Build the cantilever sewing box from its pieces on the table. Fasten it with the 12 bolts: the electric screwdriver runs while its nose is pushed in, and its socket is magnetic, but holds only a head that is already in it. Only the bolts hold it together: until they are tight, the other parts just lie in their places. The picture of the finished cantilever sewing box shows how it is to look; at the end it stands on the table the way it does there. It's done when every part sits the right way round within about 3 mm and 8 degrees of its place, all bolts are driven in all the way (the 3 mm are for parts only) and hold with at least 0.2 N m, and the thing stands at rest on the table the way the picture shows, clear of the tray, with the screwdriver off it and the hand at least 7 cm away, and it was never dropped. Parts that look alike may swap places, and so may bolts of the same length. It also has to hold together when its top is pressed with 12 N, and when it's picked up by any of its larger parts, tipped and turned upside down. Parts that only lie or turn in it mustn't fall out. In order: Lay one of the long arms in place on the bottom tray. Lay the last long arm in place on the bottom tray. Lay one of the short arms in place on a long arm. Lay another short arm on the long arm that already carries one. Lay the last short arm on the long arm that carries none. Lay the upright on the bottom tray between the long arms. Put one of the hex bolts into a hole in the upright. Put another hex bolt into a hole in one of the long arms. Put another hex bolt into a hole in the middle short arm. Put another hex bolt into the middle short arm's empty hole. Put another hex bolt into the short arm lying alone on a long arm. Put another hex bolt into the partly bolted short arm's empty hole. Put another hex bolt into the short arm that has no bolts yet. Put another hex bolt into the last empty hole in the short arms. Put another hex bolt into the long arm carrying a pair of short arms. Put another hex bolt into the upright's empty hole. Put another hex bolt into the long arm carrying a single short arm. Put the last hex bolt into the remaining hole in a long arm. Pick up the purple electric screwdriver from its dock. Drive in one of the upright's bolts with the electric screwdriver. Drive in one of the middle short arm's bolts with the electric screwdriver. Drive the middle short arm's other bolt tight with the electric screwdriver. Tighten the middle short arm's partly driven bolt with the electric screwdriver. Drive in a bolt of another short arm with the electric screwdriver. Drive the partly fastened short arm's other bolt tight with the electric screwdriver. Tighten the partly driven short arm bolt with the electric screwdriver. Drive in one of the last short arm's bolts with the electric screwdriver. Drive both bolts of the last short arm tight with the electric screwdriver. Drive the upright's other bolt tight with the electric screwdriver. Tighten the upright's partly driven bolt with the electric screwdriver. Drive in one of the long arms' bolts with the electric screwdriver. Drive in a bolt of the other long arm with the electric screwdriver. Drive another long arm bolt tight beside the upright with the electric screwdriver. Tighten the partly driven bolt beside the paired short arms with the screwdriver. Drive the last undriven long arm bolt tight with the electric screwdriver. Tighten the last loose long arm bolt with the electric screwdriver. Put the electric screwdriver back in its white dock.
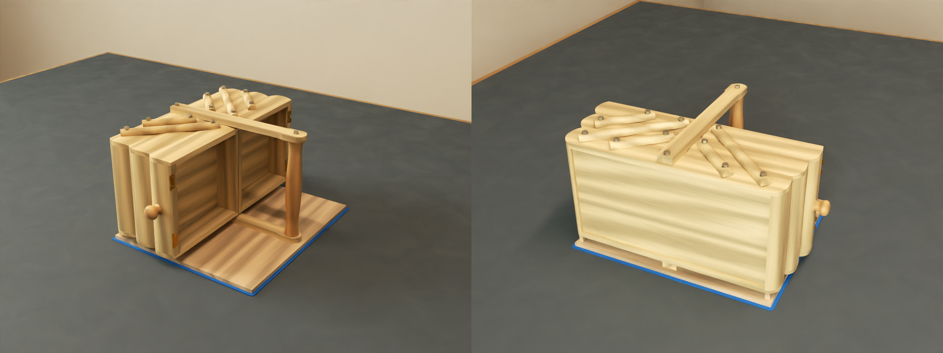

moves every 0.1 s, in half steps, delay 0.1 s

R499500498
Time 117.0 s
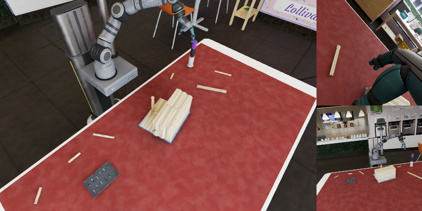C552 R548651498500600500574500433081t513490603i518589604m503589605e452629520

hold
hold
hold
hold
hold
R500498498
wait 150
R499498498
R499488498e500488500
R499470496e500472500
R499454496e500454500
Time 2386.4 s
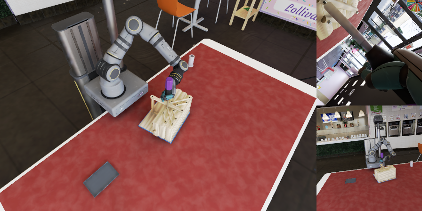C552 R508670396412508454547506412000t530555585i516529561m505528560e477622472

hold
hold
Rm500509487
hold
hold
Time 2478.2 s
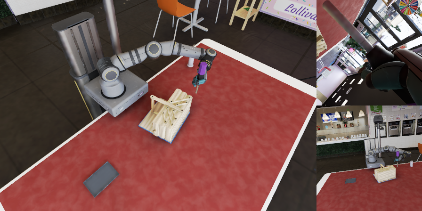C552 R549666419412507454546503412000t531555585i516529561m504528560e500651463

hold
R498494500503500497500m501510487
R496484501507500487500i502508483
R491474502513500472500
R485462501518502457500
R479458501526506444500
R474454504527510437500
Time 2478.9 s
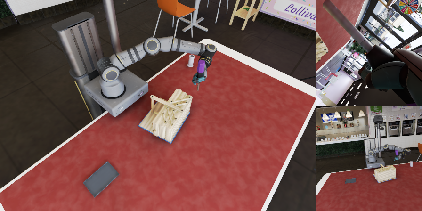C552 R548663419413521455547503412000t531555585i516529561m505528560e498644464

R470454507528512433500
R467456509525514438500
R465464508520516449500
R466476506512520468500t498506497
R472486506506520485500
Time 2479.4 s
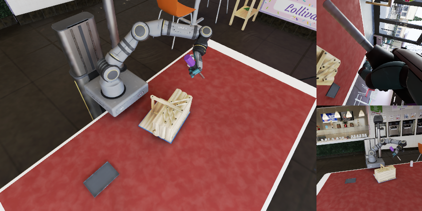C552 R542656422431566471539500408000t531555585i516529561m505528560e484623464

R483494504
R494496501500506500500
hold
hold
Ri502508484
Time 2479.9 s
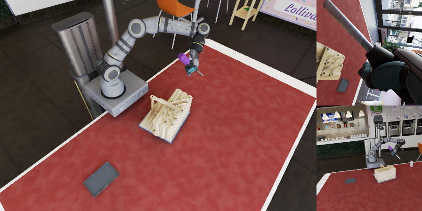C552 R539654423433571478530499405000t531555586i516529561m505528560e482621464

hold
R499498498500500500500m500509487
hold
hold
hold
hold
hold
hold
hold
Rt498506496
hold
hold
Rm499509487
hold
hold
hold
hold
Rm500509487
hold
Rm501509487
hold
hold
hold
hold
hold
Rt497505497
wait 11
Ri501508483
hold
Rm500509487
hold
hold
hold
Rt498504497
hold
hold
hold
hold
Ri502508484
hold
hold
hold
hold
hold
hold
Rt499504498
hold
hold
hold
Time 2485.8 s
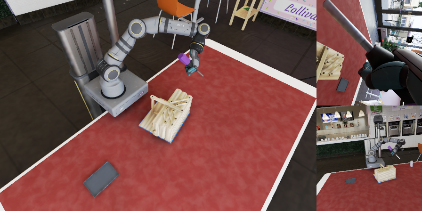C552 R539655423433571478530499405000t531555586i516529561m505528560e482621464

hold
hold
hold
hold
Rt498505497
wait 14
Rt498506497
hold
hold
hold
Rt497505497
hold
hold
R500496500
R503486507500492500500
R506476518500482500500
R512472538500462500500
R518476556500446498500e451474523
R526484580500430498500
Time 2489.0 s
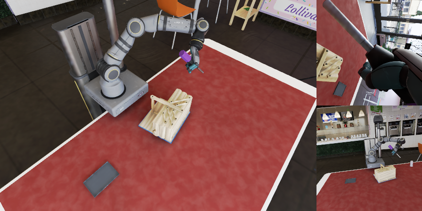C552 R540652426435570471540499408000t530555585i516529561m505528560e479619465

R533492596500422498500
R536500607500416500500
R538504610500414500500
R539510614498412501500
R541512614493412503500
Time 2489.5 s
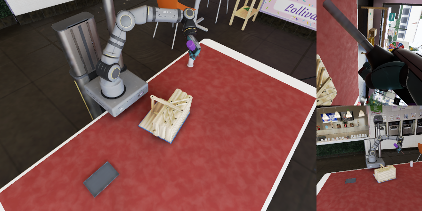C552 R548650446463570439585500447000t530555585i516529561m505528560e466613469

R540518616489414502500
R541524614485416501500
R540528616480418499500
R543530615476418496500
R541530614475420492500m499509487
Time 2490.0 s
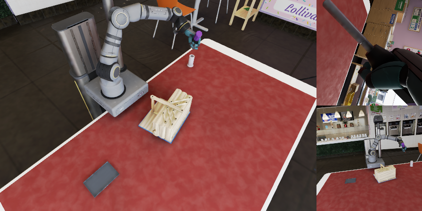C552 R559655472509562422599500511000t530555585i516529561m505528560e459611470

R540532610476422490500
R540532608477426486500e503514521
R541536604476428482500m500509487e516516520
R541542604476432478500t498504497e526524522
R542550602477434476500e532534530
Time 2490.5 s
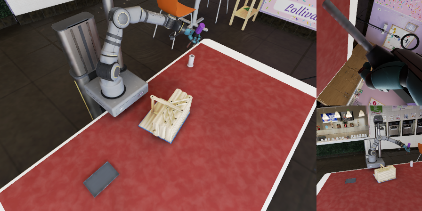C552 R570662498558543431576501565000t530555585i516529561m504528560e459613475

R542554602479446475500
R540556600480458473500t498504498m501509487
R535556586484474472500
R530552571486486472500
R522546546491496477500
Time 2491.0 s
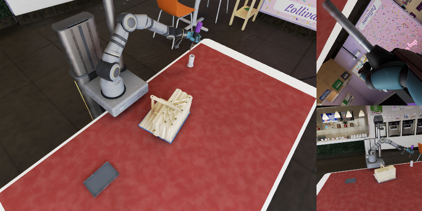C552 R580673523587518453547504588000t530555585i516529561m505528560e467625485

R514538528493500484500
R508524508498500491500
hold
R501500496
hold
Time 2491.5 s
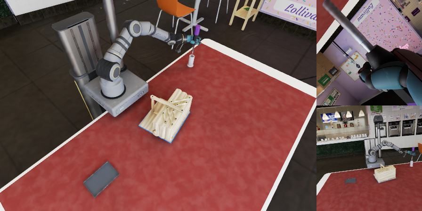C552 R583681530589505454546503589000t530555585i516529561m505528560e471637491

hold
R501496496501500502500
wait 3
R499498498
hold
hold
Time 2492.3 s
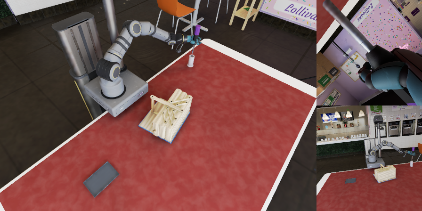C552 R583681530589505454546503589000t530555585i516529561m505528560e471637491

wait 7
Rt499505497m500510488
hold
hold
hold
hold
hold
R501508496
R501526496
R501546496
R500558498t498504498
